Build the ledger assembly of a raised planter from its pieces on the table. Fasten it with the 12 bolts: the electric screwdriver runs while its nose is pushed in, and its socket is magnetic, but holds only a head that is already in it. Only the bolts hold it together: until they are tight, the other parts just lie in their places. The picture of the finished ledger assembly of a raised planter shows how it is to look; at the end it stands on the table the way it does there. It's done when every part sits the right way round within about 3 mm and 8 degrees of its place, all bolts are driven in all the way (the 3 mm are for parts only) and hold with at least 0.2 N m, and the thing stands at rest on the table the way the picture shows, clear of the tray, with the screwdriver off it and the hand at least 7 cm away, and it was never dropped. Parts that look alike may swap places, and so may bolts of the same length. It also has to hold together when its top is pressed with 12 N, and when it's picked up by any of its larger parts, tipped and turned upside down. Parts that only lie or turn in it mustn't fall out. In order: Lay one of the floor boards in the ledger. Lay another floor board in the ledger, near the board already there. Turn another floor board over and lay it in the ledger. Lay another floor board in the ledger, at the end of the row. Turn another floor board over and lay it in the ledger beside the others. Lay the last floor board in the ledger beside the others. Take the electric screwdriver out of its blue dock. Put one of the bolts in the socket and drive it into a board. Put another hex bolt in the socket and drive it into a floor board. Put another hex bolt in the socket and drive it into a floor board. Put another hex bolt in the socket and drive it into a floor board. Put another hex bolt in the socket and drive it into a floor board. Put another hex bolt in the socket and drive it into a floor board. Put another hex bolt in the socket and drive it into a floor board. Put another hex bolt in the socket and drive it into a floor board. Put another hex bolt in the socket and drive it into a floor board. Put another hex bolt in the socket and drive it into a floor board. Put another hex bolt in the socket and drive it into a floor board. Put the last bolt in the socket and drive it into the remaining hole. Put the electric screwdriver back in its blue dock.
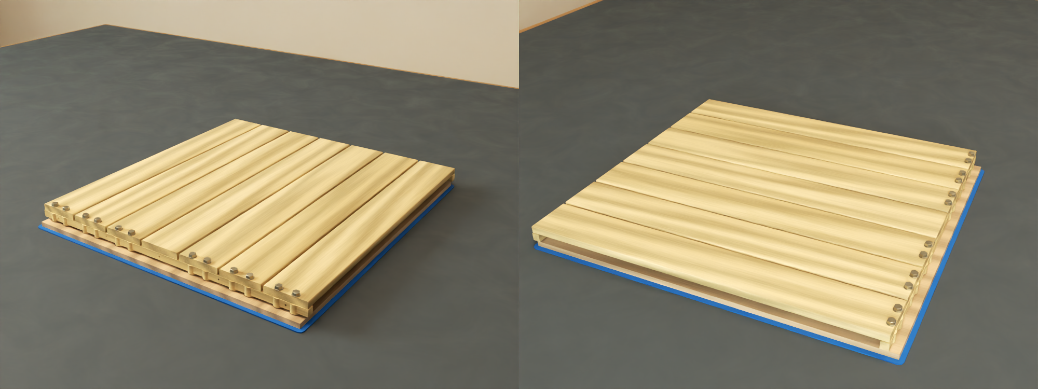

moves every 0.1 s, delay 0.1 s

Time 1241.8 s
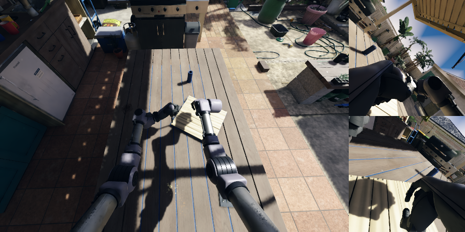C560 R534683371499600499463500593006t516532608i522561609m505543574r489540566l473538559e540627270 L507648349594489469469507405000t535438603i521464570m505465569r489469564l474468558e447634263 E500560

R500499500e500500500 L500500500i499492486m502492489r501487491l500491491e500500500
Li499492486m502492489r501487492l500491491
Li499492486m502492489r501487492l500491491
Li499492486m502492489r501487492l500491491
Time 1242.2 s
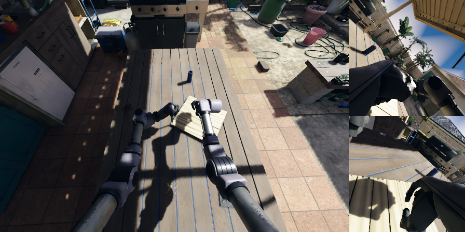C560 R534683371499600500463500593006t516532608i522561609m505543574r489540566l473538559e540626270 L507648349594489469469507405000t535438603i521464570m505465569r489469564l474468558e447633263 E500560

Li499492486m502492489r501487491l500491491
Li499492486m502492489r501488491l500491491
Li499492486m502492489r501488491l500491491
Li499492486m502492489r501487491l500491491
Li499492486m502492489r501487492l500491491
Li499492486m502492489r501487492l500491491
Li499492486m502492489r501487491l500491491
Li499492486m502492489r501487491l500491491
Li499492486m502492489r501487491l500491491
Li499492486m502492489r501487491l500491491
Li499492486m502492489r501487491l500491491
L499500500i499492486m502492489r501487491l500491491
Li499492486m502492489r501487492l500491491
L499500500i499492486m502492489r501487492l500491491
Li499492486m502492489r501487492l500491491
L500500499i499492486m502492489r501487491l500491491
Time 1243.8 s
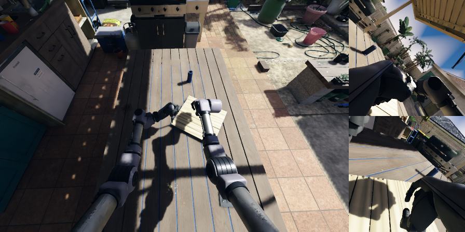C560 R534683371499600499463500593006t516532608i522561609m505543574r489540566l473538559e540626269 L507648349594489469469507405000t535438603i521464570m505465569r489468564l474468558e447633263 E500560

Li499492486m502492489r501488491l500491491
L501500500i499492486m502492489r501488491l500491491
L501500501i499492486m502492489r501487491l500491491
L501500502i499492486m502492489r501487492l500491491
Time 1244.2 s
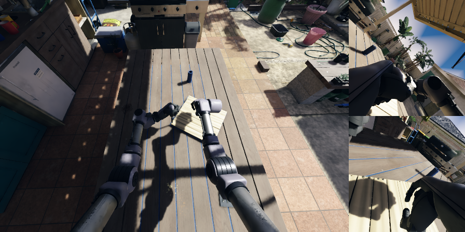C560 R534683371499600499463500593006t516532608i522561609m505543574r489540566l473538559e540626269 L507648348594489468469507405000t535438603i521464570m505465569r489469564l474468558e447633263 E500560

L500500502i499492486m502492489r501487492l500491491
L499501501i499492486m502492489r501487491l500491491
L498500500i499492486m502492488r501487491l500491491
Li499492486m502492488r501487491l500491491
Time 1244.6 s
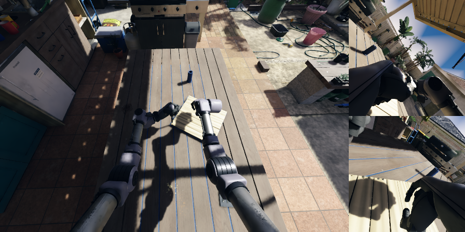C560 R534683371499600499463500593006t516532608i522561609m505543574r489540566l473538559e540626269 L507648349594489469469507405000t535438603i521464570m505465569r489469564l474468558e447633264 E500560

Li499492486m502492488r501487491l500491491
L498500501i499492486m502492489r501487491l500491491
Li499492486m502492489r501487491l500491491
Li499492486m502492489r501487492l500491491
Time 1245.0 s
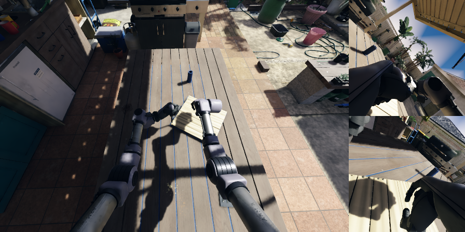C560 R534683371499600499463500593006t516532608i522561609m505543574r489540566l473538559e540626269 L506648349594489469469507405000t535438603i521464570m505465569r489469564l474468558e446633264 E500560

Li499492486m502492489r501487492l500491491
Li499492486m502492489r501487492l500491491
Li499492486m502492489r501487491l500491491
Li499492486m502492489r501487491l500491491
Li499492486m502492489r501487491l500491491
Li499492486m502492489r501487491l500491491
Li499492486m502492489r501487491l500491491
Li499492486m502492489r501487491l500491491
Li499492486m502492489r501487492l500491491
Li499492486m502492489r501487492l500491491
Li499492486m502492489r501487492l500491491
Li499492486m502492489r501487491l500491491
L500501500i499492486m502492489r501487491l500491491
L501502499i499492486m502492489r501487491l500491491
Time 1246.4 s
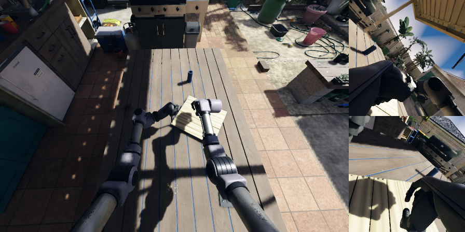C560 R534683371499600499463500593006t516532608i522561609m505543574r489540566l473538559e540626269 L506648349594489469469507405000t535438603i521464570m505465569r489469564l474468558e446633264 E500560

L501503499i499492486m502492489r501487491l500491491
L501504499i499492486m502492489r501487491l500491491
R500500500 L500505498i499492486m502492489r501487492l500491491
L500504498i499492486m502492489r501487492l500491491
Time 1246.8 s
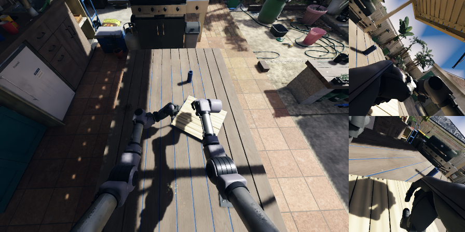C560 R534683371499600500463500593006t516532608i522561609m505543574r489540566l473538559e540626269 L507648349594489469469507405000t535438603i521464570m505465569r489469564l474468558e447633263 E500560

L500504498i499492486m502492489r501487492l500491491
L500504498i499492486m502492489r501487491l500491491
Li499492486m502492489r501487491l500491491
Li499492486m502492489r501487491l500491491
